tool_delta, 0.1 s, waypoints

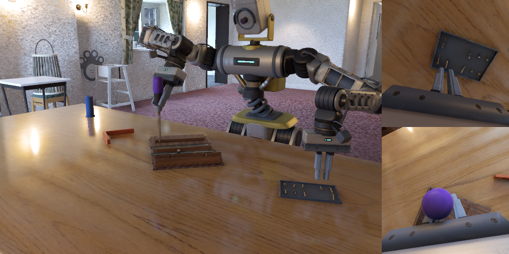R -108 200 1069, -38 86 -34, -66 0 75, 29. L 352 353 814, 0 100 0, -99 0 16, 11. Base. Camera 1151, 0 26 97, 100 0 0

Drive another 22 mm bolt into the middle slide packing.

R500500499499500500471 L500500500499500499500 B500500500
